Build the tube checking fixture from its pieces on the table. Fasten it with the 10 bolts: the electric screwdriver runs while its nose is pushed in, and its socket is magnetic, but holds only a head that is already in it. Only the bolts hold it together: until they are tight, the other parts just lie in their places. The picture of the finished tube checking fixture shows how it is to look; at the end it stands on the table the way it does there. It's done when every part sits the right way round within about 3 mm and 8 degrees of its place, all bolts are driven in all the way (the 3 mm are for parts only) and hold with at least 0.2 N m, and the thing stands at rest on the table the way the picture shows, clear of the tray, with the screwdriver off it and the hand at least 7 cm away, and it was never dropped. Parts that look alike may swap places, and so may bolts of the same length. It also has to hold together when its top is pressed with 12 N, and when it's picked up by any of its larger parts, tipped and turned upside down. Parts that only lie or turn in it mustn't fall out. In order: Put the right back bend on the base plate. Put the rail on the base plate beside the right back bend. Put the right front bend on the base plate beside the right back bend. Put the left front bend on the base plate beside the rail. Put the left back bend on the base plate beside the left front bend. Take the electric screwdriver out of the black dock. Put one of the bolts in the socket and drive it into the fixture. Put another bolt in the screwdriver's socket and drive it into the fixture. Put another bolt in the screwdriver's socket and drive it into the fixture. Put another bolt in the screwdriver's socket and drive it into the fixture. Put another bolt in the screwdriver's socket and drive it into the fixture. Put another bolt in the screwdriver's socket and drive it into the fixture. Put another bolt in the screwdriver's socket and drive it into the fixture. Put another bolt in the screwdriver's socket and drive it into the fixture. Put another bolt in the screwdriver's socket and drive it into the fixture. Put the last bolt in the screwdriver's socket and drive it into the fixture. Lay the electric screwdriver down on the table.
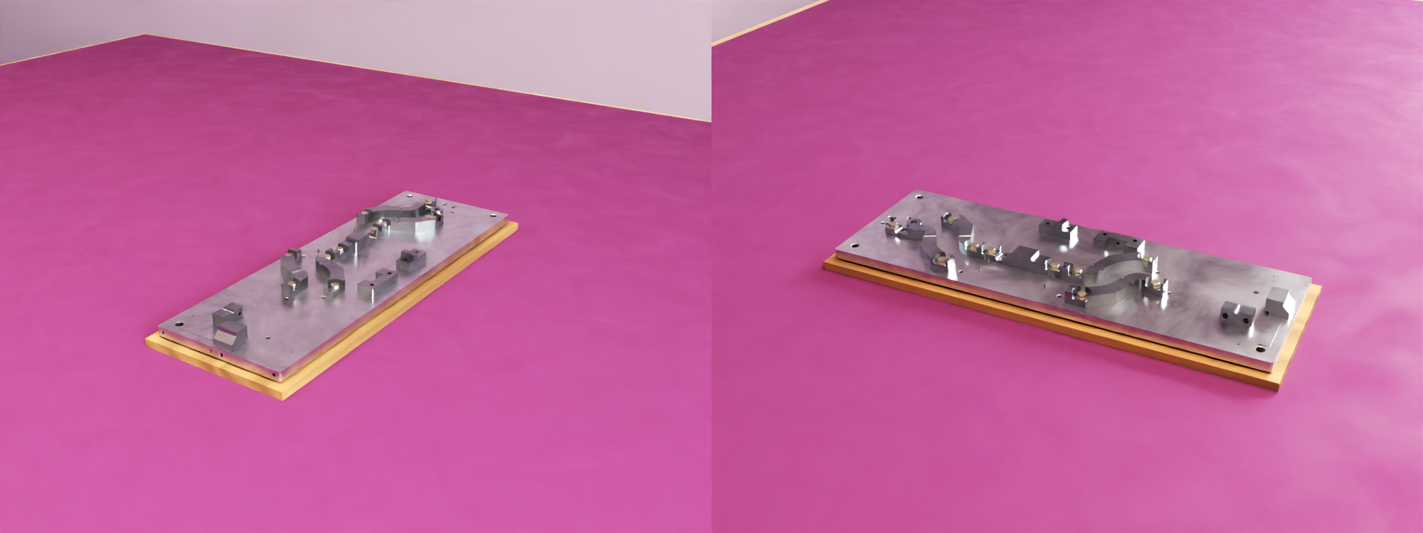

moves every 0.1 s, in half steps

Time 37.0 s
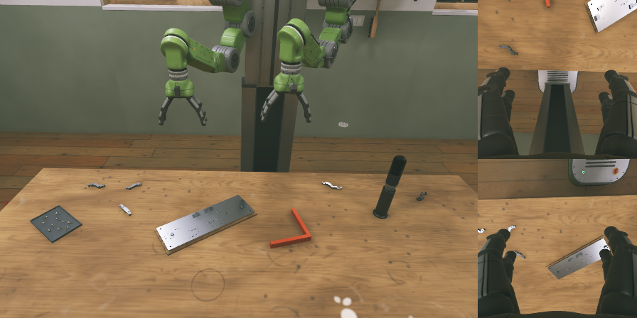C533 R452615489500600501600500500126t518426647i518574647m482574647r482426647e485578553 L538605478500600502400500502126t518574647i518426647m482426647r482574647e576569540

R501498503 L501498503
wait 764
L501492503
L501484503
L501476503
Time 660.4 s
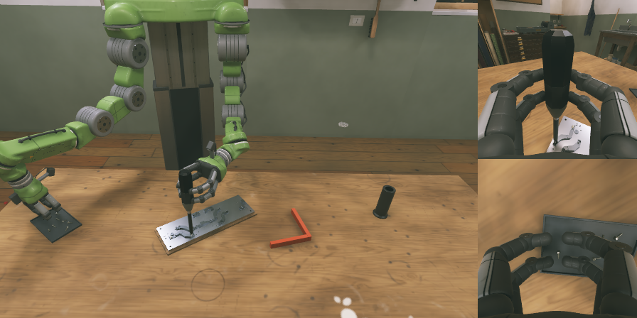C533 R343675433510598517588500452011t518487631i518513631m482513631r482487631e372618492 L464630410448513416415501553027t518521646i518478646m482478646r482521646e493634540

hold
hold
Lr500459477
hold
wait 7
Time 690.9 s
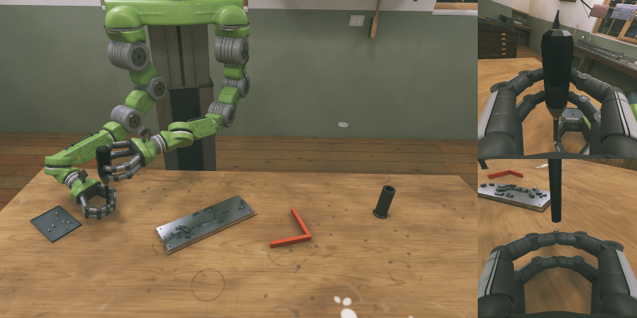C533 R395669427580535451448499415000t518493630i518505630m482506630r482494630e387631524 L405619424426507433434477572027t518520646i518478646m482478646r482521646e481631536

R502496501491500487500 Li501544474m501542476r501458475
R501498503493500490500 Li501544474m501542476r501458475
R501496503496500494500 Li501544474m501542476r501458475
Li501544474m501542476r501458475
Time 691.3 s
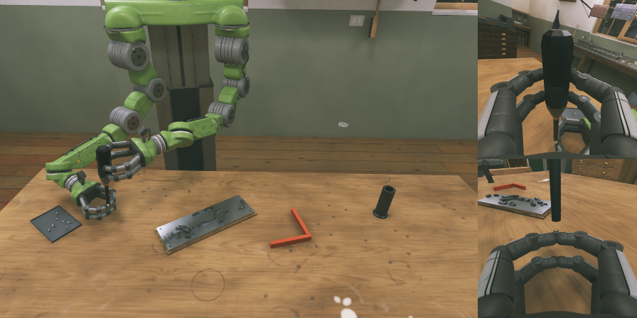C533 R395668427582526449448499415000t518493630i518505630m482506630r482494630e386632523 L406619424426507433434477572027t518520646i518478646m482478646r482521646e482631536

Li501544474m501542476r501458475
Li501544474m501542476r501458475
Li501544474m501542476r501458475
Li501544474m501542476r501458475
Li501544474m501542476r501458475
Li501544474m501542476r501458475
Li501544474m501542476r501458475
Li501544474m501543476r501458475
Li501544474m501543476r501458475
Li501544474m501542476r501458475
Li501544474m501542476r501458475
Li501544474m501543476r501458476
Li501544474m501543476r501458476
Li501544474m501543476r501458476
Li501544474m501542476r501458476
Li501544474m501542476r501458476
Li501544474m501543476r501458476
Li501544474m501543476r501458476
Li501544474m501543476r501458476
Li501544474m501543476r501458476
Li501544474m501543476r501458476
Li501544474m501543476r501458476
Lt500470485i501544474m501543476r501458476
Li501544474m501543476r501458476
Li501544474m501543476r501458476
Li501544474m501543476r501458476
Li501544474m501543476r501458476
Li501544474m501543476r501458476
Li501544474m501543476r501458476
Li501544474m501543476r501458476
Li501544474m501543476r501458476
Li501544474m501543476r501458476
Li501544474m501543476r501458476
Li501544474m501543476r501458476
Li501544474m501543476r501458476
Li501544474m501543476r501458476
Li501544474m501543476r501458476
Li501544474m501543476r501458476
Rt500506497i500490493m500490494r500510494 Li501544474m501543476r501458476
R502494501t500510493i500484488m500484489r500516489 Li501544474m501543476r501458476
R504488500t500512492i500481486m500481487r500518487 Li501544474m501543476r501459476
R505486498r500519487 Li501544474m501543476r501459476
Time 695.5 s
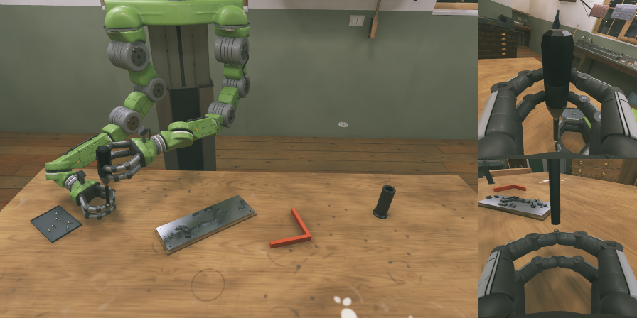C533 R395667427582525449448499415000t518494630i518506630m482506630r482494630e386632524 L406619424426507433434477572027t518520646i518478646m482478646r482521646e481631536

R504488500t500509495i500484489m500485490r500515490 Li501544474m501543476r501459476
R504488502t500506496i500488492m500488493r500512493 Li501544474m501543476r501458476
R504488502t500504498i500492495m500492496r500508496 Li501544474m501543476r501458476
R504488502t500502499i500494496m500495497r500505497 Li501544474m501543476r501459476
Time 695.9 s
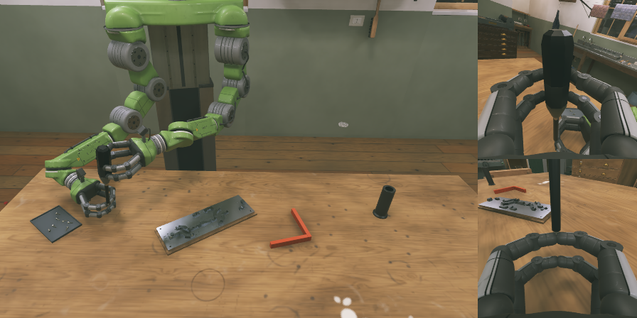C533 R395665427582526449448499415000t518494630i518505631m482506631r482494630e386631524 L406619424426506433434477572027t518521646i518478646m482478646r482521646e481631536

R504486500 Li501544474m501543475r501459476
R504486500 Li501544474m501543476r501459476
R504486500t500504498i500493495m500494496r500506496 Li501544474m501543476r501459476
Ri500492495m500493496r500507496 Li501544473m501543475r501459476
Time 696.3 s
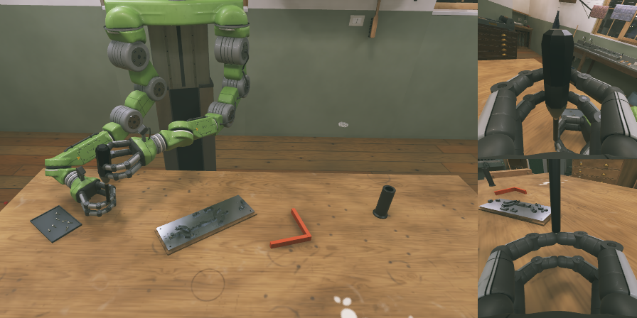C533 R396664426582526449448500415000t518493631i518506631m482506630r482494630e387631524 L406618424426506433434478572027t518521646i518478646m482478646r482521645e481631536

Rt500505497i500491494m500492495r500508495 Li501544473m501543475r501459476
Rm500491495r500509495 Li501544473m501543475r501459476
Rt500506495i500490493m500490494r500510494 L500506504502500501500i501544473m501543475r501459476
R499496502t500507495i500491495 Li501544474m501543476r501459476
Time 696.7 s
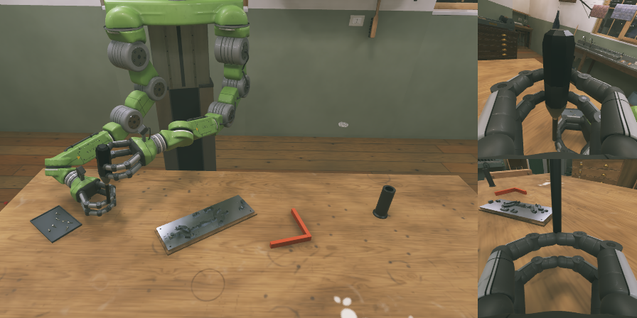C533 R396663426582525449448500415000t518494630i518504629m482506630r482494630e387631524 L406618424426506433434478571027t518521646i518478646m482477646r482520645e482631536

R499502502m500489494r500511494 Li501544474m501543475r501459476
R499504502t500507496i500490494m500488493r500512493 Li501544474m501543475r501459476
R501504503i500489493m500487492r500513492 Li501544474m501543475r501459476
Rt500508495 Li501544474m501543475r501459476
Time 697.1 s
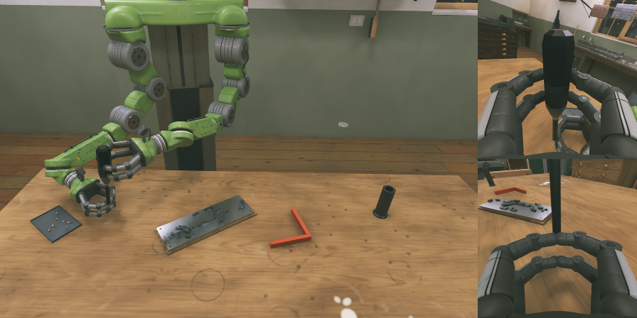C533 R395665427582525449448499415000t518495630i518504630m482506631r482494630e386631524 L406619424426507433434478571027t518521646i518478646m482478646r482520645e482631536

Ri500488492m500486491r500514491 Li501544474m501543475r501459476
Ri500487491m500485490r500515490 Li501544474m501543475r501459476
Rt500509495i500486491 Li501544474m501543475r501459476
Rt500509494i500485490m500484489r500516489 Li501544474m501543475r501459476
Rt500510493m500483488r500517488 Li501544474m501543475r501459476
Ri500484489m500482488r500518488 Lt500470485i501544474m501543475r501459476
Rt501511493i500483488m500482488r500518488 Li501544474m501543475r501459476
R502500501t501510493i500484489m500483489r500517489 Li501544474m501543475r501459476
Rt500505496i500491493m500490493r500510493 L501496503i501544474m501543475r501459476
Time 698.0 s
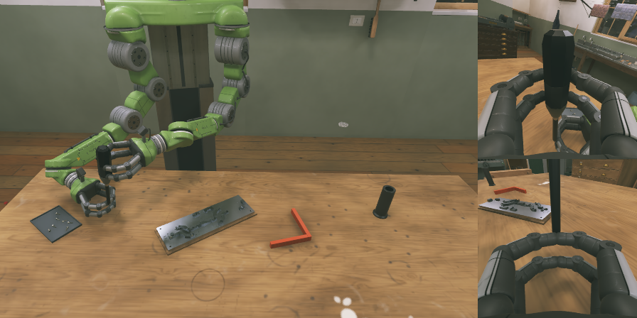C533 R396665426582525449448499415000t519495630i518504630m482505630r482495630e386631524 L406619424426507433434477571027t518521646i518478646m482478646r482520645e482631536

Rt500497500i500502499m500501499r500499499 Li501544474m501543475r501459476
Rt500493501i500507501m500506501r500494501 Li501544474m501543475r501459476
Li501544474m501543475r501459476
Li501544474m501543475r501459477
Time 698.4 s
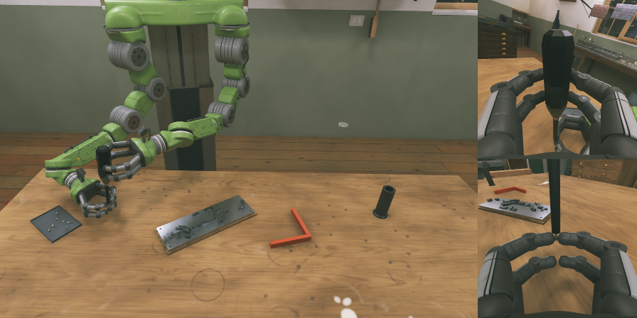C533 R396665426582525449448499415004t519489631i518509630m482510631r482490631e386631524 L406619424426507433434477571027t518521646i518478646m482478646r482521645e481631536

Li501544474m501543475r501459476
Rm500501500r500499500 Li501544474m501543475r501459476
Ri500501500 Li501544474m501543475r501459476
Li501544474m501543475r501459476
Li501544474m501543475r501459476
R501500503 Li501544474m501543475r501459477
R500502504 Li501544474m501543475r501459477
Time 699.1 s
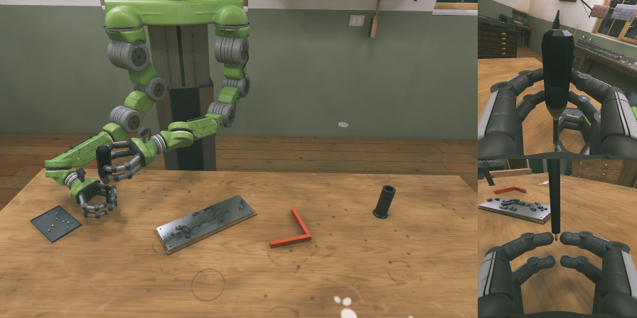C533 R396665426582525449448499415007t519488631i518511631m482511631r482489631e386631524 L406619424426507433434477571027t518521646i518478646m482478646r482521645e481631536

R498508505 Li501544474m501543475r501459477
R498514505 Li501544474m501543475r501459476
R498518505 Li501544474m501543475r501459476
R498516505 Li501544474m501543475r501459477
